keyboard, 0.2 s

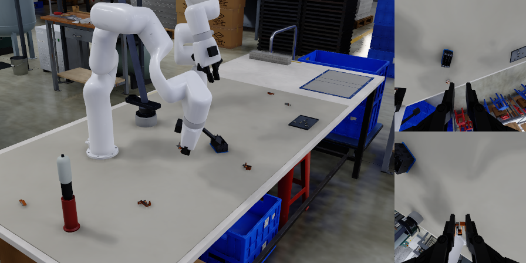R -23 674 1348, -15 88 45, -24 41 -88, 18. L 74 501 1657, 29 95 -10, 80 -18 57, 20. Camera 788, 1 41 91, 100 -2 0

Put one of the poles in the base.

R> d8 r12 w44 i8 e9 j6 x18 L> a30 f19 s23 k1 e8 l6 x12
